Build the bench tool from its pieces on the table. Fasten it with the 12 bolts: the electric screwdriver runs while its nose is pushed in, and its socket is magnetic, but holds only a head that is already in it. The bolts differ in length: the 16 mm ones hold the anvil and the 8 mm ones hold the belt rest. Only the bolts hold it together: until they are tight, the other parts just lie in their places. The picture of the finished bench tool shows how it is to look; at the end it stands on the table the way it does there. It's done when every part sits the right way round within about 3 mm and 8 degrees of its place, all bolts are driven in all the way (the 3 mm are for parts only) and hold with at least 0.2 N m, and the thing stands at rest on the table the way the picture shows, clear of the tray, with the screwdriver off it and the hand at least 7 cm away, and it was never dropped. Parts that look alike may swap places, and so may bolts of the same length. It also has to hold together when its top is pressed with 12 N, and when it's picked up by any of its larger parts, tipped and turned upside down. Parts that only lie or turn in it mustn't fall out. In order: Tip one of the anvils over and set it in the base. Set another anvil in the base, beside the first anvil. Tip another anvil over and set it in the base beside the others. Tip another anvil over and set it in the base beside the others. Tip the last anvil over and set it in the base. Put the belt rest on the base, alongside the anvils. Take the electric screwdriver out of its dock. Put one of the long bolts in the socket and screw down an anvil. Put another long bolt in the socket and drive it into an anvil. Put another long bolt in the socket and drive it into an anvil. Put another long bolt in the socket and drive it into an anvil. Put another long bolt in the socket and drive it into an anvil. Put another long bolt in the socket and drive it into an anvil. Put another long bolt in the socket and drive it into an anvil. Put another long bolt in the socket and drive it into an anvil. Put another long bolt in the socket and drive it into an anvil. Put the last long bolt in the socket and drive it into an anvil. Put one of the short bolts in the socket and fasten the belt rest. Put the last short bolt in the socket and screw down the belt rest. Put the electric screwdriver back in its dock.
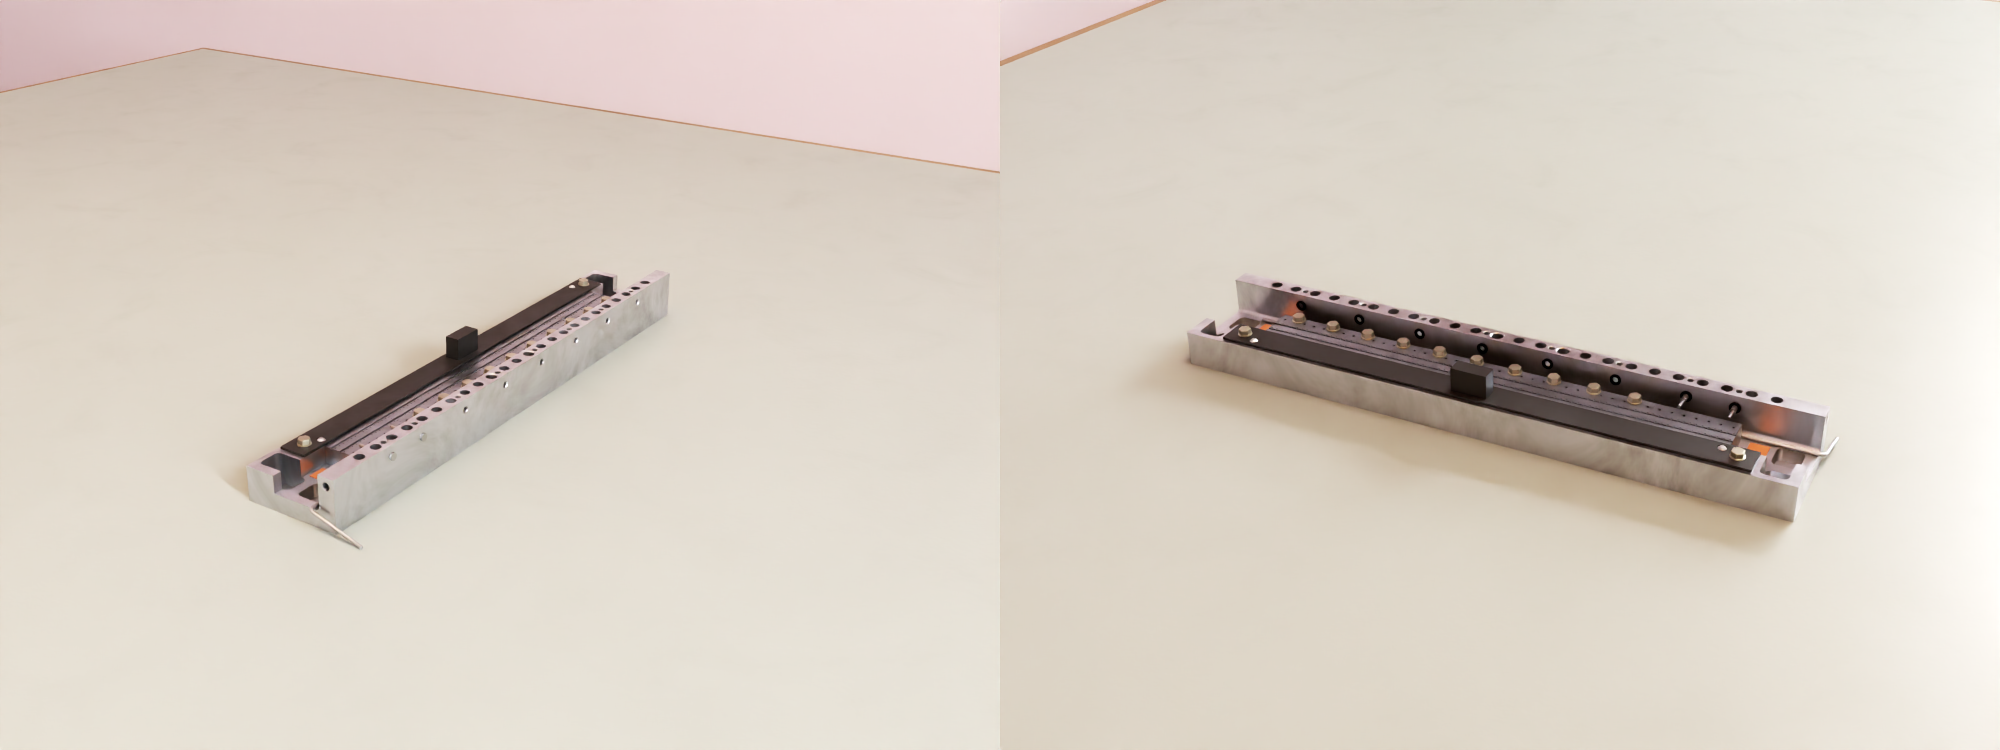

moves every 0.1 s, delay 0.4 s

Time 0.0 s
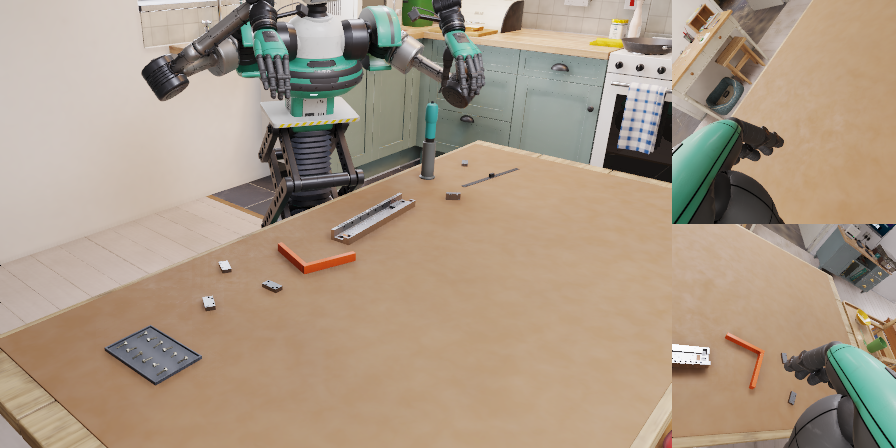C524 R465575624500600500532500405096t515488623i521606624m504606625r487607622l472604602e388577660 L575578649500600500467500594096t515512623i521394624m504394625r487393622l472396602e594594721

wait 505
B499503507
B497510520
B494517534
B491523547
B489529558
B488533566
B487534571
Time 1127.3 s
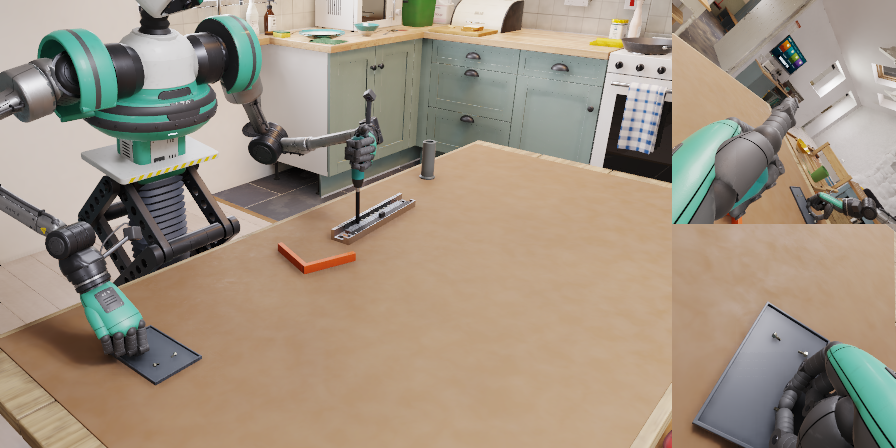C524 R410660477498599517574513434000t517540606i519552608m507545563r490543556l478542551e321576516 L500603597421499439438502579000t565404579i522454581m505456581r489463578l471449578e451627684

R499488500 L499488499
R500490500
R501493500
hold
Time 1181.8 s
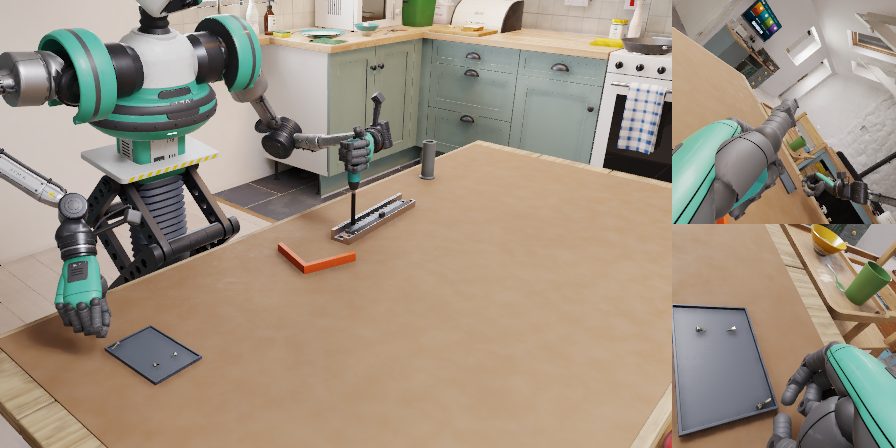C524 R398652481516599502516500401001t518535607i518559608m507544574r490540566l479539560e317557517 L496603596410498456456501590000t565404579i521455581m505457581r489463577l471449577e461623685

L500504500
hold
L501504500
hold
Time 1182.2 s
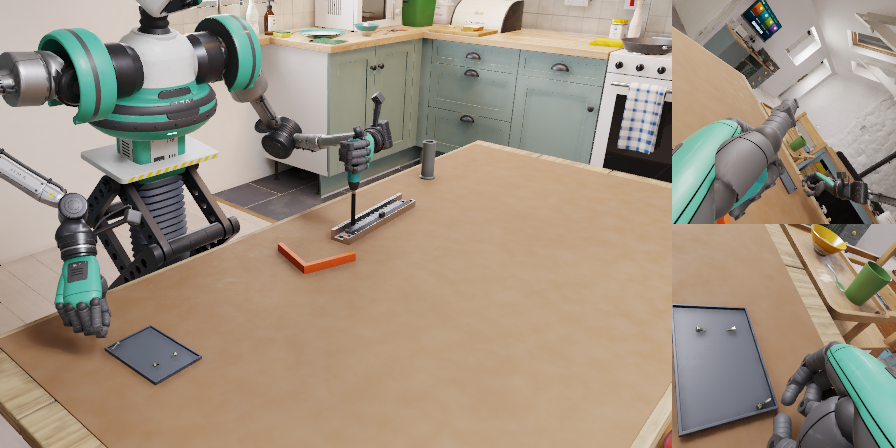C524 R398652481516599502516500401001t518535607i518559608m507544574r490540566l479539560e317557517 L496603596410498456456501590000t565404579i521455581m505457581r489463577l471449577e461623685

L501505500
hold
hold
hold
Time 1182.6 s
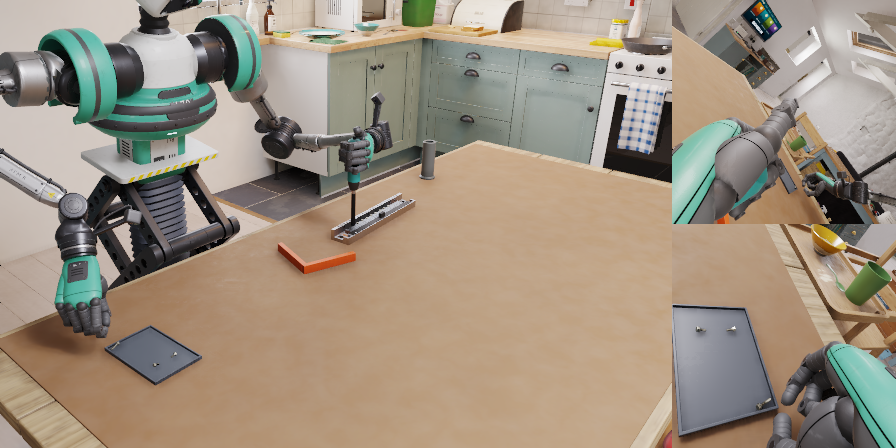C524 R398652481516599502516500401001t518535607i518559608m507544574r490540566l479539560e317557517 L496603596410498456456501590000t565404579i521455581m505457581r489463577l471449577e461623685

hold
hold
hold
hold
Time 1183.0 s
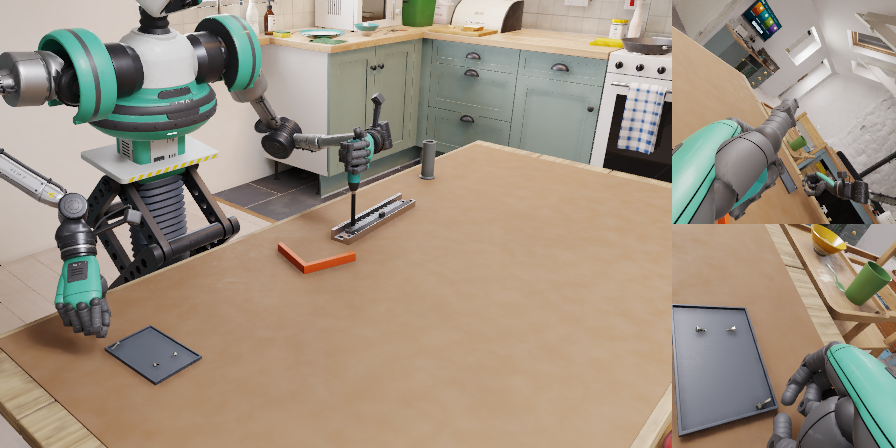C524 R398652481516599502516500401001t518535607i518559608m507544574r490540566l479539560e317557517 L496603596410498456456501590000t565404579i521455581m505457581r489463577l471449577e461623685

L501505500
hold
L500504500m500501496l500501499
hold
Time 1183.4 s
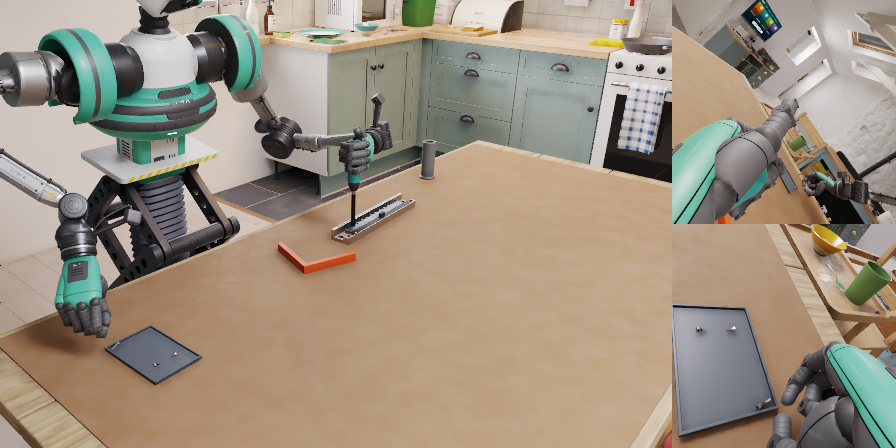C524 R398652481516599502516500401001t518535607i518559608m507544574r490540566l479539560e317557517 L496604596410498456456501590000t565404579i522454581m505456581r489463578l471449578e461623685

hold
hold
hold
hold
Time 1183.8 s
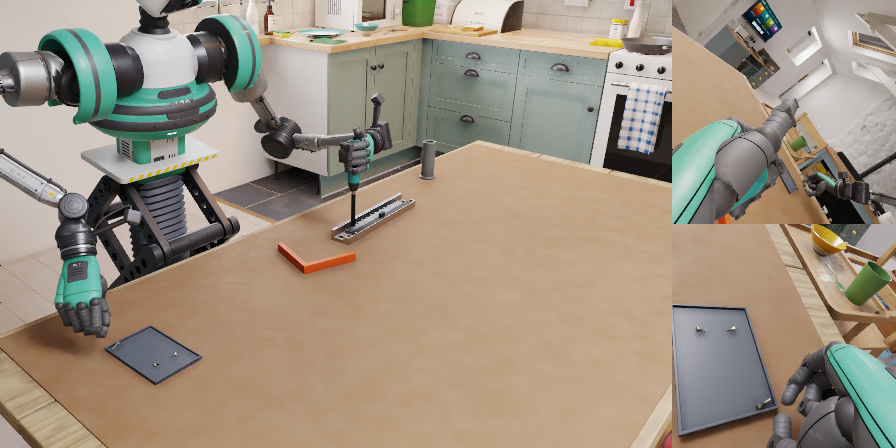C524 R398652481516599502516500401001t518535607i518559608m507544574r490540566l479539560e317557517 L496604596410498456456501590000t565404579i521454581m505457581r489463578l471450577e461623685

hold
Le491510485
hold
hold
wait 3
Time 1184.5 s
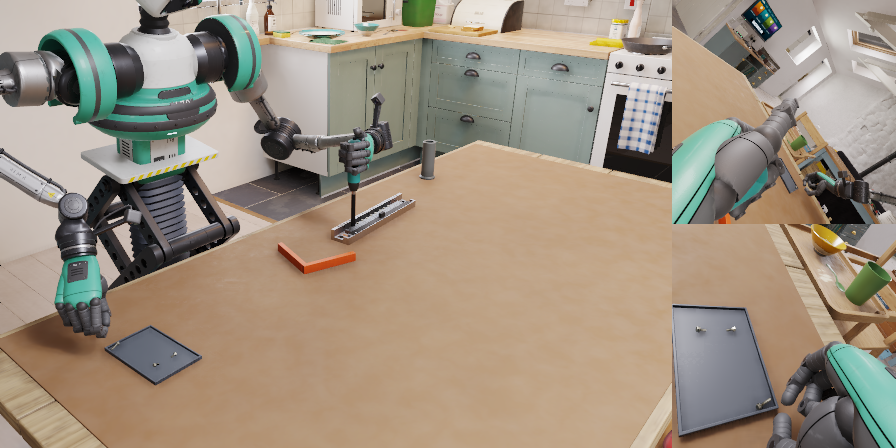C524 R398652481516599502516500401001t518535607i518559608m507544574r490540566l479539560e317556517 L496604596410498456456501590000t565404579i521454581m505457581r489463578l471450577e459626681

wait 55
L501500500
L502484499
L503469499
L501470500
L499482500
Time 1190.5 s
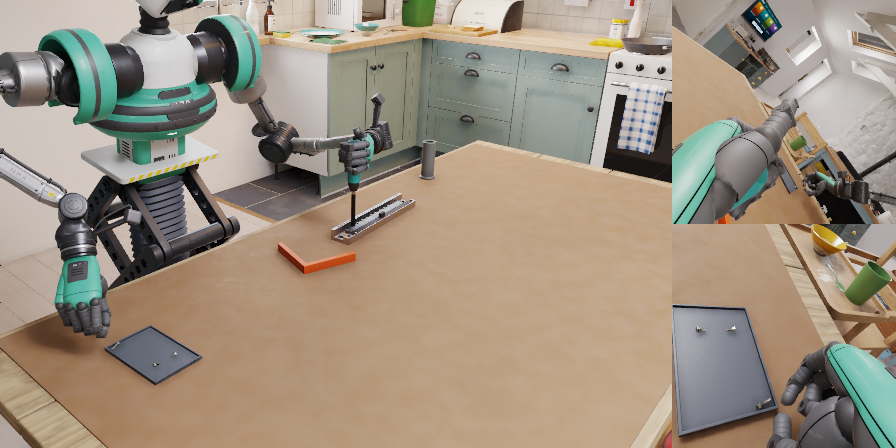C524 R398652481516599502516500401001t518535607i518559608m507544574r490540566l479539560e317556517 L496603596410498456456501590000t565404579i521454581m505457581r489463578l471450577e459626681

L499493500
hold
L500499500
L500499500500500500500
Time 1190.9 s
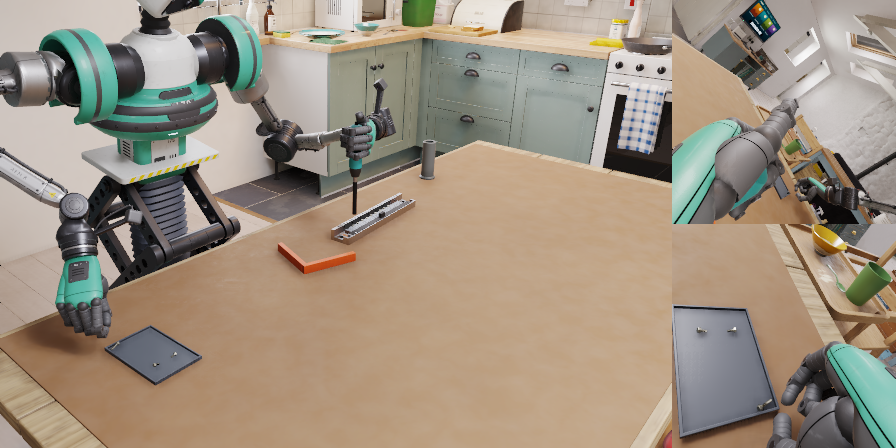C524 R398652481516599502516500401001t518535607i518559608m507544574r490540566l479539560e317556517 L497593595410497457456500590000t565404579i521454581m505457581r489463577l471450577e463624681

hold
hold
hold
hold
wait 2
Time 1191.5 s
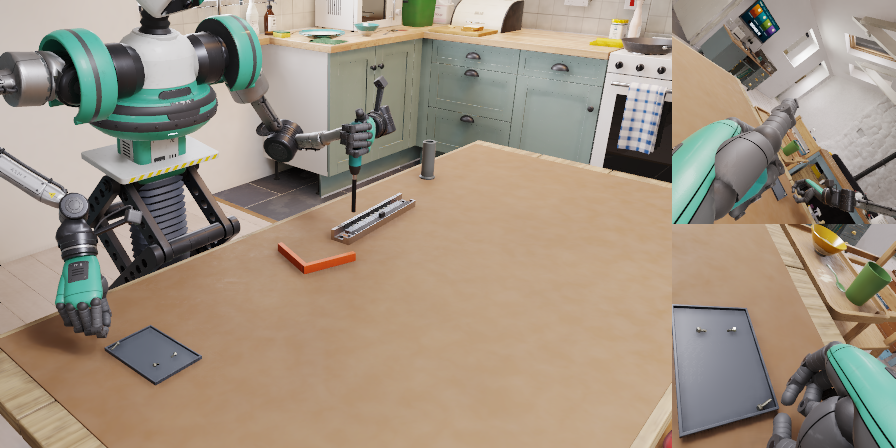C524 R398652481516599502516500401001t518535607i518559608m507544574r490540566l479539560e317556517 L497593595410496457456500590000t565404579i521454581m505457581r489463577l471450577e463624681

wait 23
Rt500501500i500497500
R501502500t500504500i501495500
R501504500i501495500
R501504500i501495500
R502504501t500503500
R502504501t500504500
R502504500t500500499i500499499
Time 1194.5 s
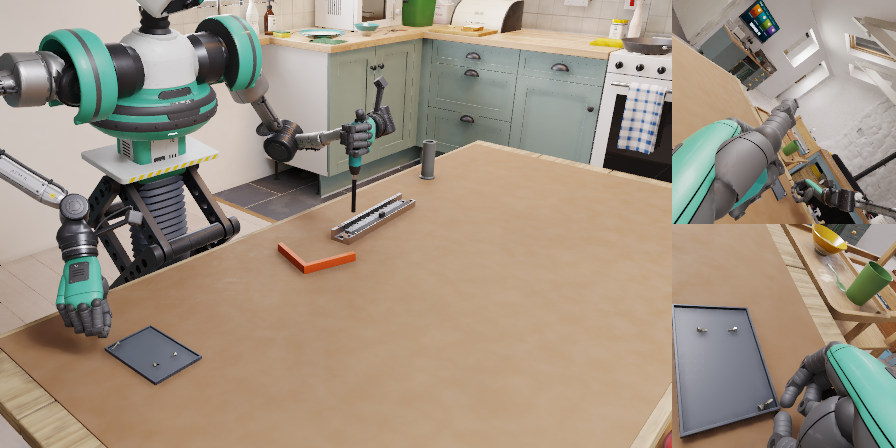C524 R398653481516599502516500401000t518538607i519555608m507544574r490540566l479539560e316558517 L497593595410496457456500590000t565404579i521454581m505457581r489463577l471450577e463624681

R501504500t501504497i501494496m500500499r500500499l500500499
R500504500t501509494i502489493m500500497r500500497l500500498
R500504500t502515490i503485489l500500497
R501503500t502516489i503485489m500500497r500500497l501500497
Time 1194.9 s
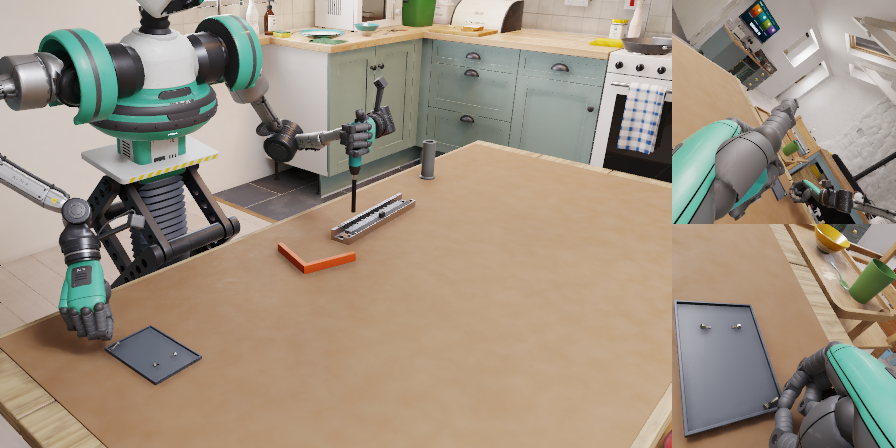C524 R399655481516599502516500401000t517540607i519553609m507544575r490540566l479539560e316563518 L497593595410496457456500590000t565404579i521454581m505457581r489463577l471450577e463624681

R501502501t503516489m500500497r500500497
R500502501m500500497r500500497l501501498
R499502500m500500497r500500497l500500498
R499502500m500500497r500500497l500500498
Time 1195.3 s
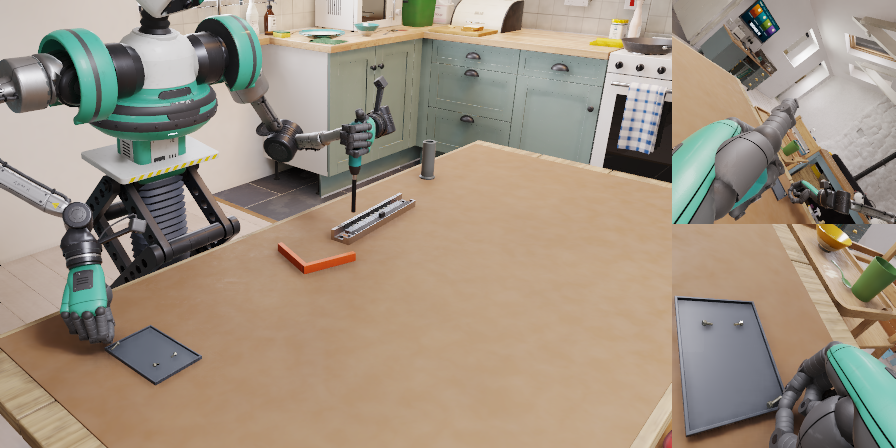C524 R399657481516599502516500401000t517540606i519550607m507544571r490540563l479539557e315566518 L497593595410496457456500590000t565404579i521454581m505457581r489463577l471450577e463624681

R499502500m500500497r500501497l500500498
R500502500m500500497l500501498
R500502500m500500497r500501498
Rm500501498r499501499l500501499
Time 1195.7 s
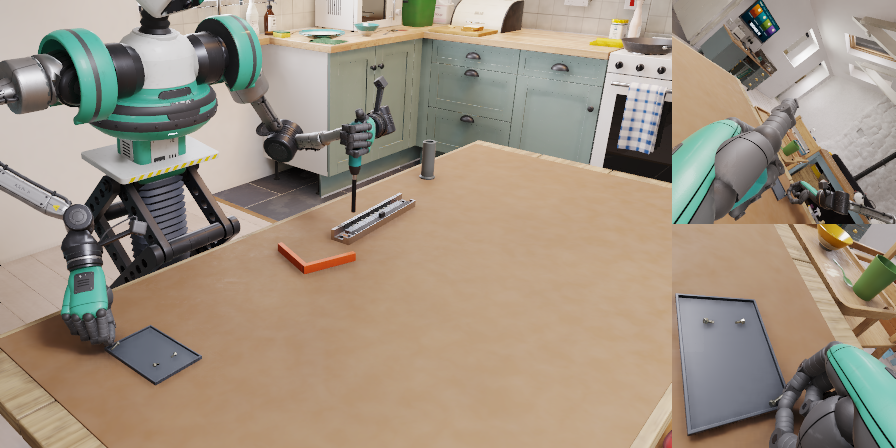C524 R399658481516599502516500401000t517540606i520550607m507544567r490540559l479539554e315567518 L497593595410496457456500590000t565404579i521454581m505457581r489463577l471450577e463624681

Rm500501498r499501499l500501499
Rr500501499
Rr500501499l500501499
Rr500501499
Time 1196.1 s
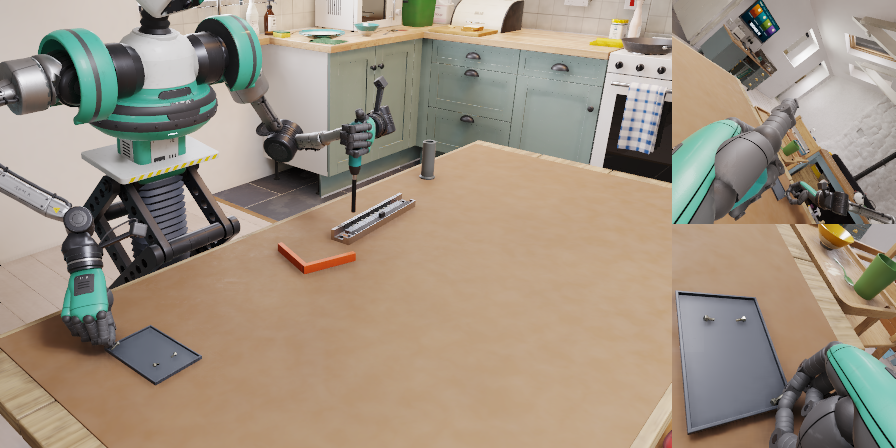C524 R399659481516599502516500401000t517540606i520550607m507545563r490542557l478541551e315568518 L497593595410496457456500590000t565404579i521454581m505457581r489463577l471450577e463624681

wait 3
R503499500
R506500501
R507500501
R507499501
R507499501
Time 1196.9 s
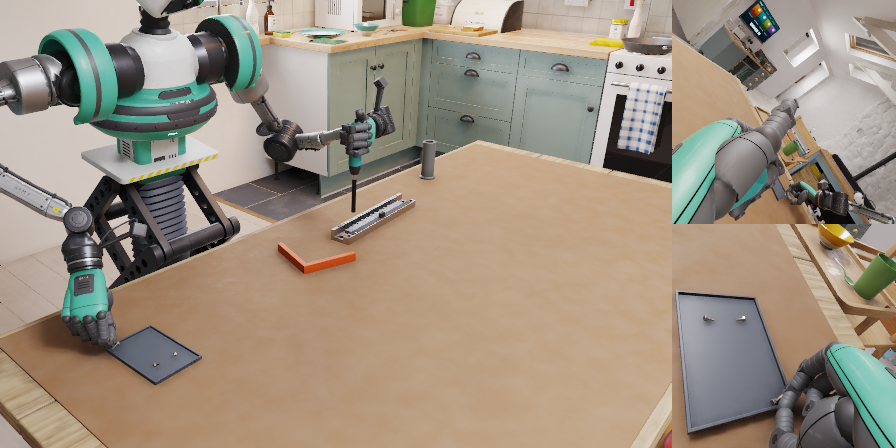C524 R400659481516599502516500401000t517540606i520550607m507545562r490543556l478542550e315569519 L497593595410496457456500590000t565404579i521454581m505457581r489463577l471450577e463624681

R507498501i503486490
R505491501t502513492i502490492m500499502r500499502l500499501
R503481500t501506497i501497498m499499506r500499503l501498505
R501477500t500496500i499507500m499497508r500498508
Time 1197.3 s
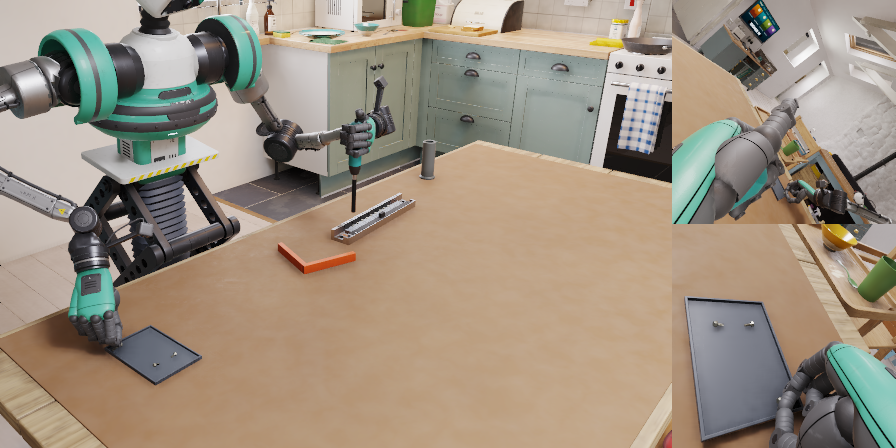C524 R403659482516599502516500401000t517540606i520550607m507545562r490543556l478542550e315574520 L497593595410496457456500590000t565404579i521454581m505457581r489463577l471450577e463624681

R501479501t500495501i499508501m500499508r500499505l501499507
R500486501t500495501m500500506
Rr500500502
Ri499501500
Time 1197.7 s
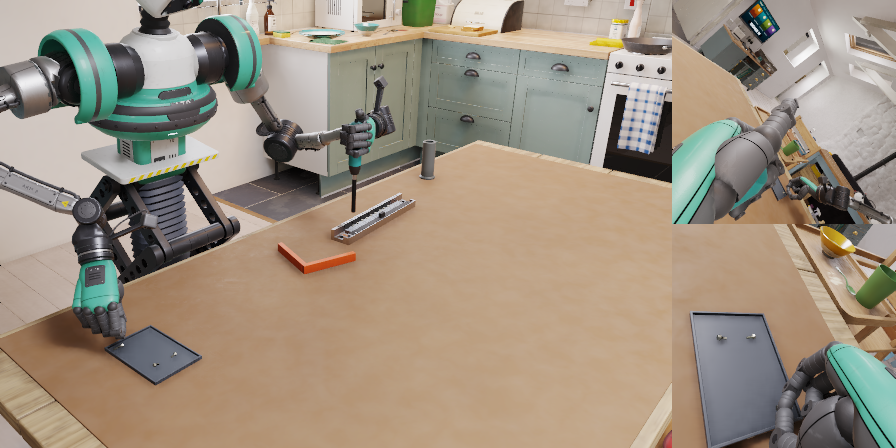C524 R404651482516599502516499401000t518539606i519554607m506542570r490541562l479540555e315570519 L497593595410496457456500590000t565404579i521454581m505457581r489463577l471450577e463624681

Rr500500502
Rr500500502
hold
hold
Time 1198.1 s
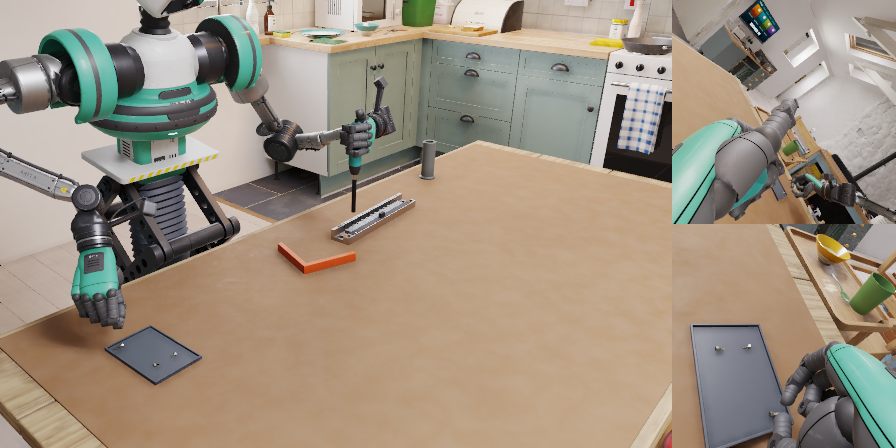C524 R405649482516599502516499401000t517536607i519559608m506543574r490541564l479539559e316566518 L497593595410496457456500590000t565404579i521454581m505457581r489463577l471450577e463624681

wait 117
R500497500500499500500
R500493499501497500500
R500493498502494500500
R499499496503490500500
R498505495504486500500
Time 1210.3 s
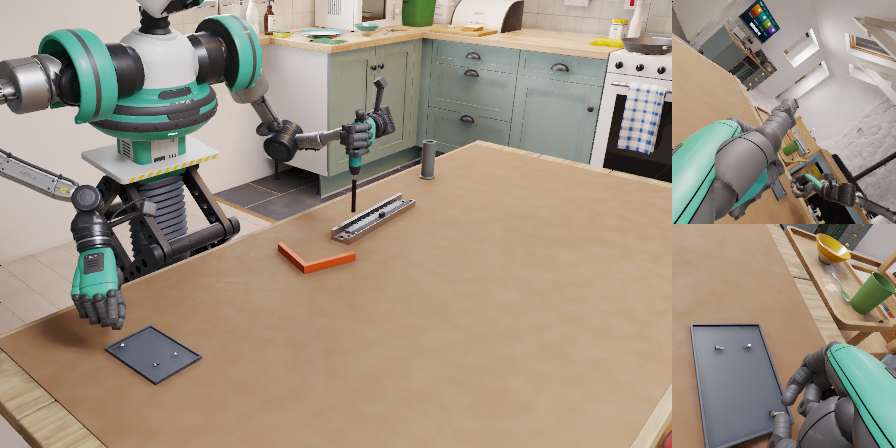C524 R405649482516599502516500401001t517535607i518559608m506543574r490540566l479539559e316565518 L497593595410496457456500590000t565404579i521454581m505457581r489463577l471450577e463624681

R498507494504485500500
R498507494504485500500
R498508494504484500500
R497508494504484499500
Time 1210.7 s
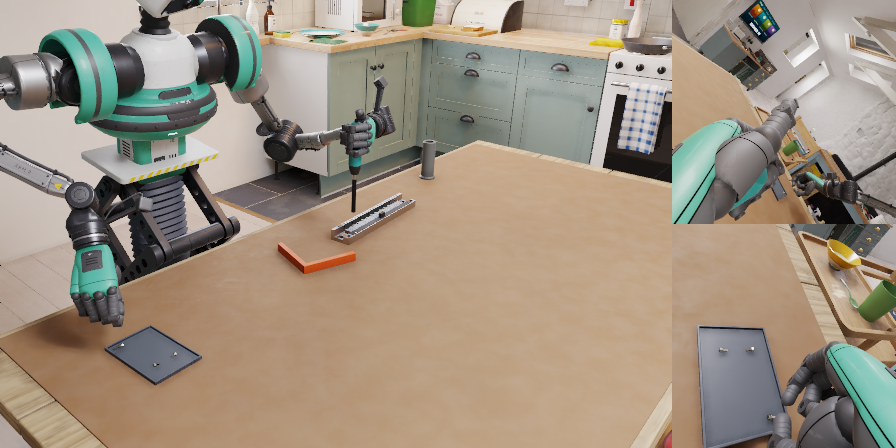C524 R404648481515599509530504405001t517535607i518559608m506543574r490540566l479539559e316558517 L497593595410496457456500590000t565404579i521454581m505457581r489463577l471450577e463624681

R497507494504486499500
R498505494503488500500
R499503496502490500500
R499502498501494500500
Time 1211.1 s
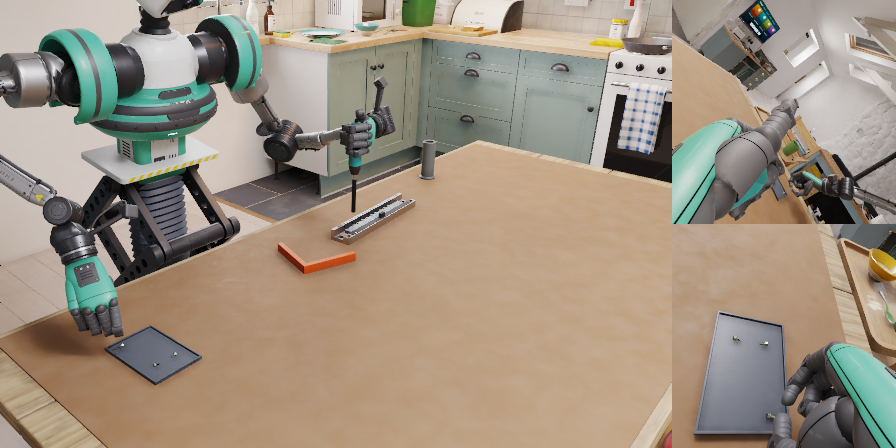C524 R403651479512598517549509413001t517535607i518559608m506543574r490540566l479539559e317558517 L497593595410496457456500590000t565404579i521454581m505457581r489463577l471450577e463624681

R500500499
R500499500500499500500
hold
hold
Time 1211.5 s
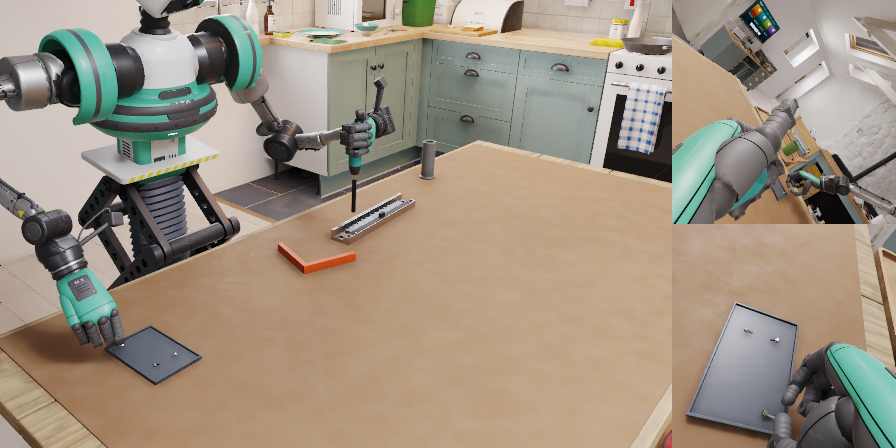C524 R403654477509597523563513423001t517535607i518559608m506543574r490540566l479539559e316563517 L497593595410496457456500590000t565404579i521454581m505457581r489463577l471450577e463624681

hold
hold
R500500500
hold
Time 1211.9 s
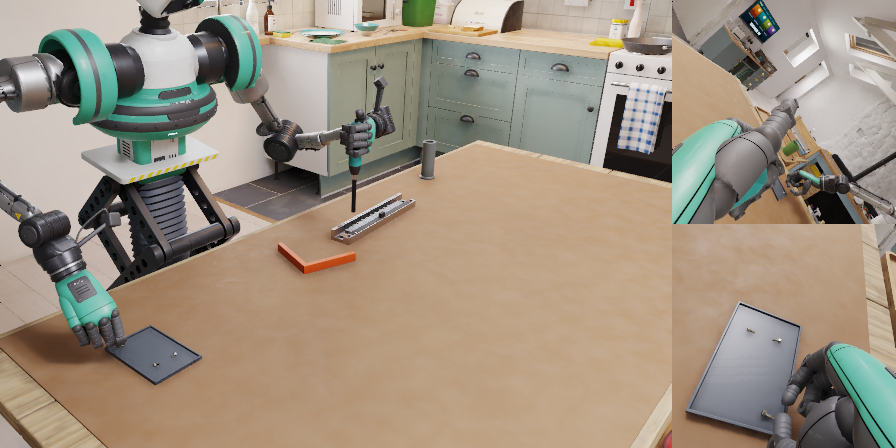C524 R403653477508597523564513424001t517535607i518559608m506543574r490540566l479539559e316563517 L497593595410496457456500590000t565404579i521454581m505457581r489463577l471450577e463624681

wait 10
R500501501500499500500
R500502501500496500500
R501503500500493500500
R501504500500492500500e497521505
R501504500500493500500
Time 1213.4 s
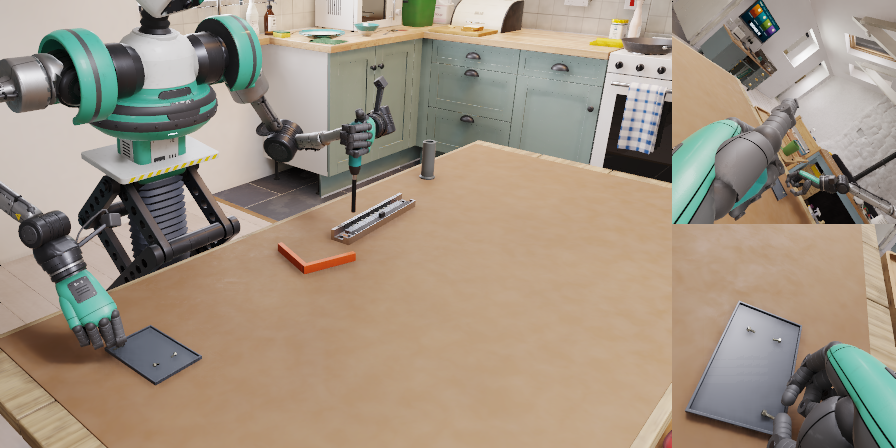C524 R403654477508597523564513424001t517535607i518559608m506543574r490540566l479539559e316564518 L497593595410496457456500590000t565404579i521454581m505457581r489463577l471450577e463624681

R501504500500493500500
R501504500500493500500
R501504501500494500500
R501504501500496500500
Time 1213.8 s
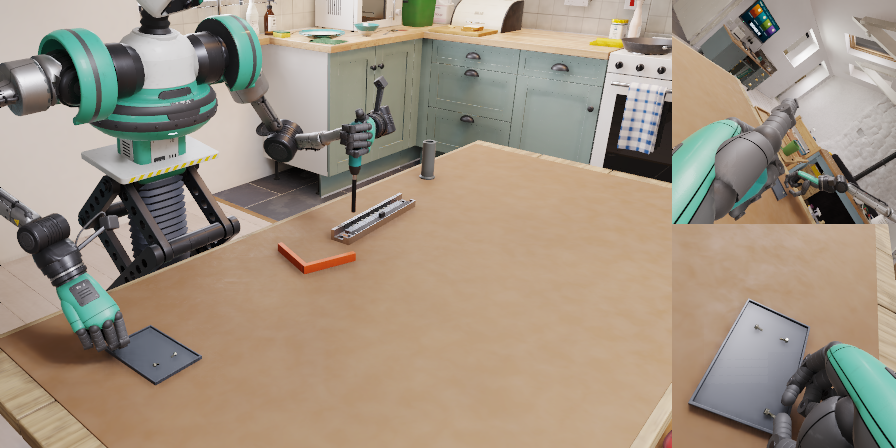C524 R403655477505597524572513432001t517535607i518559608m506543574r490540566l479539559e315571519 L497592595410496457456500590000t565404579i521454581m505457581r489463577l471450577e463624681

R500504501
R500504500500499499500
R500504500
R499503500
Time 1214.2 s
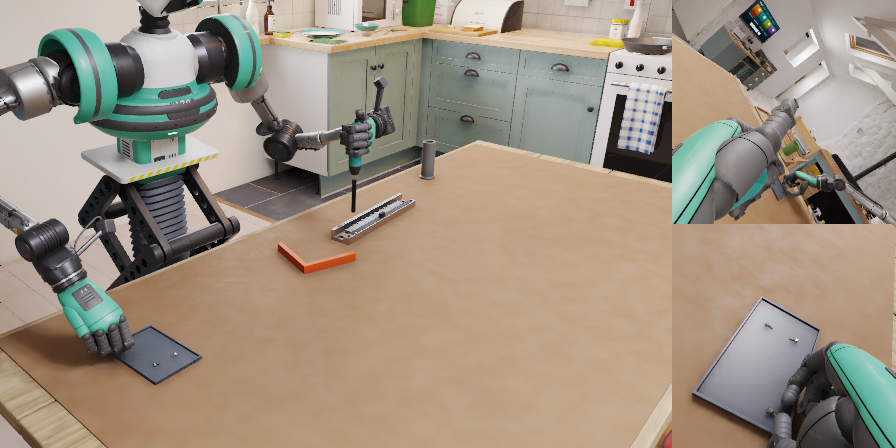C524 R403657477503597525578513438001t517535607i518559608m506543574r490540566l479539559e315577520 L497593595410496457456500590000t565404579i521454581m505457581r489463577l471450577e463624681

R499502499
R500502499
R501503500
hold
